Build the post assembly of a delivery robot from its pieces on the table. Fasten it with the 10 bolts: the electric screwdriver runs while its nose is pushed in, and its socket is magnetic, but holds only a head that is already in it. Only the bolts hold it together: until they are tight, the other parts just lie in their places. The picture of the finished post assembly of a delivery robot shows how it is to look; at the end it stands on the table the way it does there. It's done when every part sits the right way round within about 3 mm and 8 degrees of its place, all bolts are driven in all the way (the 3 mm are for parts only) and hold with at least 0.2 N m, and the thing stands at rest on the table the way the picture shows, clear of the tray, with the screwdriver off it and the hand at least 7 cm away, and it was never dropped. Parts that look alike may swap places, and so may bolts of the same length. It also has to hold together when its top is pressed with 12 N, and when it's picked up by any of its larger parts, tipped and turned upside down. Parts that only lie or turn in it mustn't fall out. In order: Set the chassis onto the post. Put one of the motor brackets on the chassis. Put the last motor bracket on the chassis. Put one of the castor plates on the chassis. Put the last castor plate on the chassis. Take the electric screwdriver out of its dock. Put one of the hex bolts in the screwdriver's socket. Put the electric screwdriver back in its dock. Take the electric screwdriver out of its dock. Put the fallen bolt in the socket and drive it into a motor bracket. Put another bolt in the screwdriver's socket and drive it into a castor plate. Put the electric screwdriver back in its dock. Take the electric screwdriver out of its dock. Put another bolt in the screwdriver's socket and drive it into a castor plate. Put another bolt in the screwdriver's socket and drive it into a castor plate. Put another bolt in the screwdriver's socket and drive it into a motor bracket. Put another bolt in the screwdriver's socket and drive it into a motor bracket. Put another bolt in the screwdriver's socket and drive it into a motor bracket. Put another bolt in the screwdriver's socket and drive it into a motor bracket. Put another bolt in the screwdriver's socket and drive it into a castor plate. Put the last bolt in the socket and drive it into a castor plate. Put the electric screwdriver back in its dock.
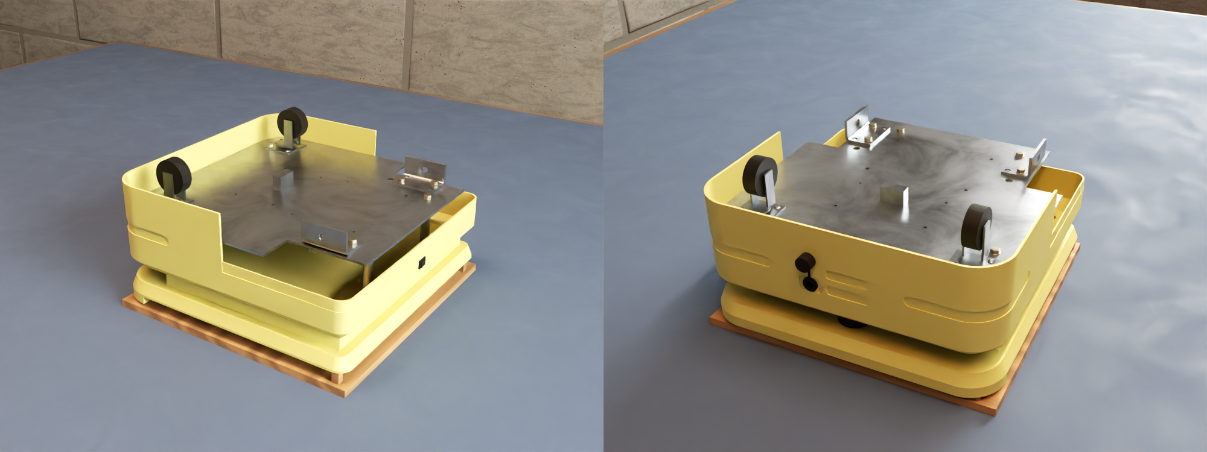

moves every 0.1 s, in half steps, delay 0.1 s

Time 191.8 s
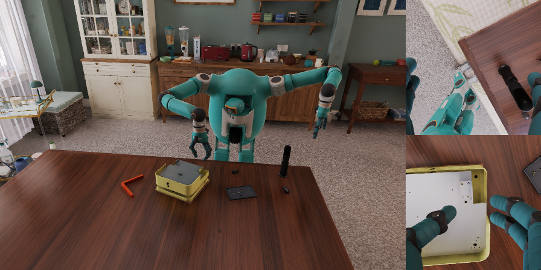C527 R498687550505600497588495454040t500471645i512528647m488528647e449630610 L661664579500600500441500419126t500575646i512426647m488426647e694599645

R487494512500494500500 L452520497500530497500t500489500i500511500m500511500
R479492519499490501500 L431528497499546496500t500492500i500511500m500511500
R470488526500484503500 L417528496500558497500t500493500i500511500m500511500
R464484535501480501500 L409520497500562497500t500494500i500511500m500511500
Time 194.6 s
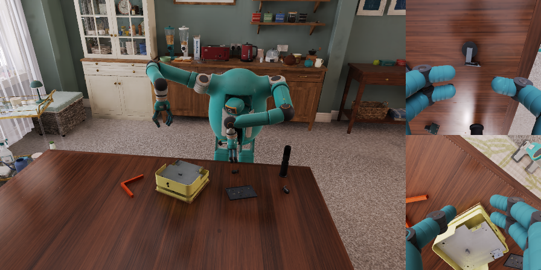C527 R443665602500600499585500553040t500471645i512528647m488528647e424600673 L547712577516599496520501598038t500528630i512473630m488473630e612638580

R493496507 L487530498500510500500
L496512498
hold
hold
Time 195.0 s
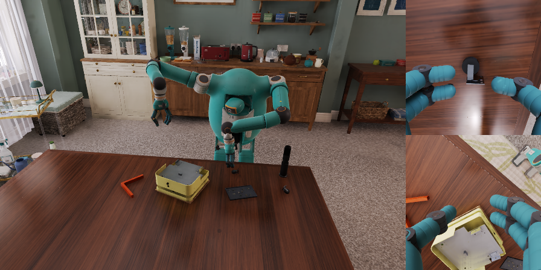C527 R442664603500600500583500555040t500471645i512528647m488528647e424598676 L545718577516599495527500596038t500528630i512473630m488473630e608642581

L500500500
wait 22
L501506499
L503516495
L506530492501498499500
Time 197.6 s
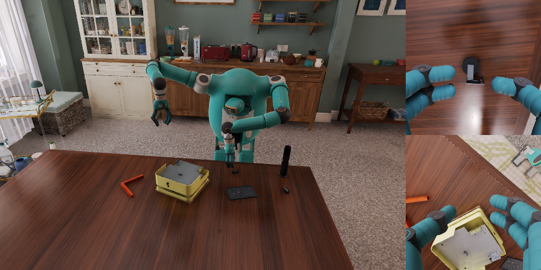C527 R442664603499600500583500555040t500471645i512528647m488528647e424599676 L545718576516599495527501596038t500528630i512473630m488473630e608642581

L510540491
L510540491500498500500
L509534492
L506526498
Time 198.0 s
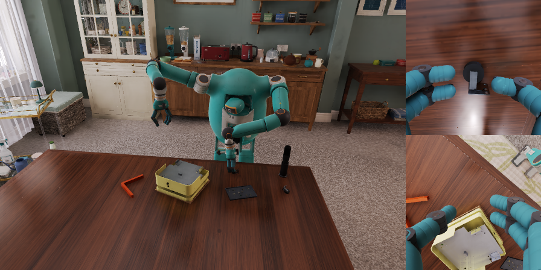C527 R442664603499600500583500555040t500471645i512528647m488528647e424599676 L547726575517598496525500597038t500528630i512473630m488473630e608646582

L504518499
L501512499
L501508499
hold
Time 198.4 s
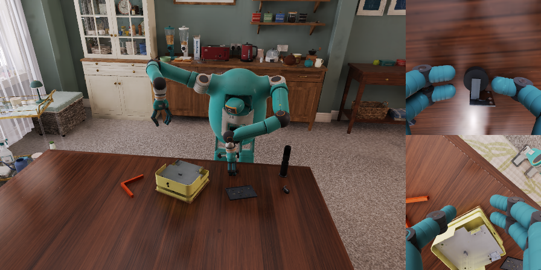C527 R442664603499600500583500555040t500471645i512528647m488528647e424599676 L548730574517599496525500597038t500528630i512473630m488473630e608648583

hold
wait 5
L500502500
Lt500496499i500502500m500502500
Lt500494499i500505500m500505500
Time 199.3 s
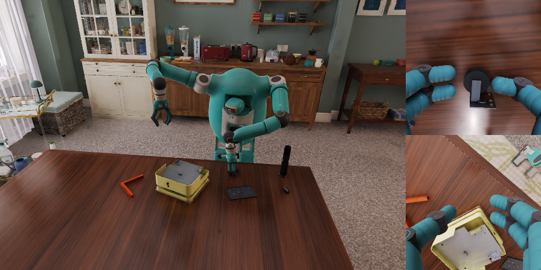C527 R442664603499600500583500555040t500471645i512528647m488528647e424599676 L548731574517599496525500597037t500528630i512473630m488473630e608649583

Lt500495500
Li500505500m500505500
Lt500498500i500505500m500505500
Lt500498500i500505500m500505500
